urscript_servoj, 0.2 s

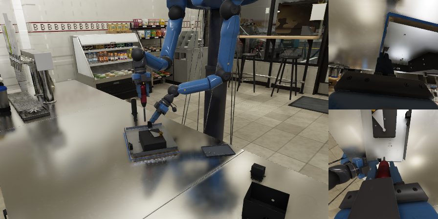R joints -21 26 87 9 -107 -50, 552 4 242, 4 18 -98, 96 -26 -1, 36. L joints -31 -3 85 -6 -42 10, 487 -13 61, 58 -26 -77, 42 91 0, 1. Torso joints 778. Base. Camera 1239 996 597, -60 -72 -35, -76 65 -3
servoj([-0.3725, 0.4527, 1.5178, 0.1565, -1.8731, -0.8766]) # right
rq_move(157) # right
servoj([-0.5473, -0.0592, 1.4794, -0.1112, -0.7347, 0.1734]) # left
rq_move(252) # left
set_torso([0.778])
set_base([0.000, 0.000, 0.0000])

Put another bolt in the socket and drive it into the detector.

servoj([-0.3725, 0.4528, 1.5213, 0.1565, -1.8765, -0.8761]) # right
rq_move(254) # right
servoj([-0.5335, -0.0591, 1.4810, -0.0967, -0.7342, 0.1506]) # left
rq_move(255) # left
set_base([0.000, 0.000, -0.0001])
